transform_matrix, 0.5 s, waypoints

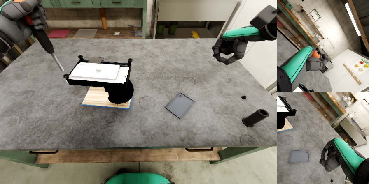R 472 -285 289, 0 0 -100, 97 26 0, 0, tips 17 41 106, 19 52 107, 7 45 64, -10 42 57, -22 41 52. L 524 234 440, 45 -88 11, -88 -46 -11, 0, tips 36 -64 103, 20 -37 69, 5 -35 69, -10 -33 63, -22 -33 59. Base. Camera 137 1 531, 64 -1 -77, -1 -100 0
right matrix: -0.257 0.966 -0.003 0.472 0.966 0.257 -0.001 -0.285 0.000 -0.003 -1.000 0.289; gripper: 0.000; thumb: 0.017 0.041 0.106; index: 0.019 0.052 0.107; middle: 0.007 0.045 0.064; ring: -0.010 0.042 0.057; little: -0.022 0.041 0.052
left matrix: -0.150 -0.879 0.453 0.524 0.047 -0.464 -0.884 0.234 0.988 -0.112 0.111 0.440; gripper: 0.000; thumb: 0.036 -0.064 0.103; index: 0.020 -0.037 0.069; middle: 0.005 -0.035 0.069; ring: -0.010 -0.033 0.063; little: -0.022 -0.033 0.059
base: 0.000 0.000 0.000

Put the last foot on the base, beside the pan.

right matrix: -0.257 0.966 -0.002 0.471 0.966 0.257 0.001 -0.286 0.002 -0.002 -1.000 0.289; thumb: 0.018 0.045 0.104; index: 0.020 0.049 0.105; little: -0.021 0.041 0.052
left matrix: -0.149 -0.879 0.453 0.523 0.039 -0.463 -0.885 0.232 0.988 -0.114 0.104 0.441; thumb: 0.034 -0.065 0.102; index: 0.021 -0.046 0.054; middle: 0.006 -0.044 0.061; ring: -0.009 -0.045 0.055; little: -0.022 -0.039 0.051
base: -0.012 -0.059 0.000
